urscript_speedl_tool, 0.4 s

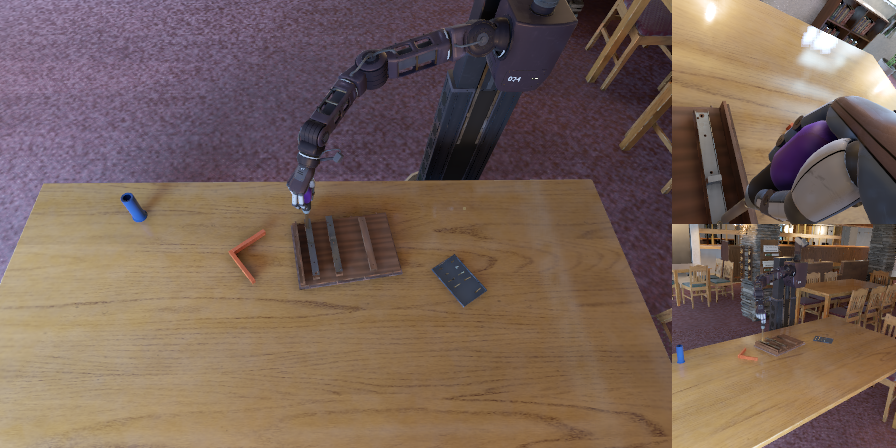R -67 994 688, 11 99 -8, -56 -1 -83, 22, tips 13 22 104, 19 56 105, 5 58 104, -8 36 47, -18 35 43. Base. Camera 1180, 1 85 52, 100 -2 0

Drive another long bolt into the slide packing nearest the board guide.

speedl(in_tool([0.007, -0.003, -0.013, 0.00, 0.00, 0.00]), a=5)
rq_move(232)
set_thumb([0.000, 0.000, 0.000])
set_index([-0.002, -0.003, -0.001])
set_middle([0.000, 0.000, 0.000])
set_ring([0.000, 0.000, 0.000])
set_little([0.000, 0.000, 0.000])
set_base([0.000, 0.000, 0.000])
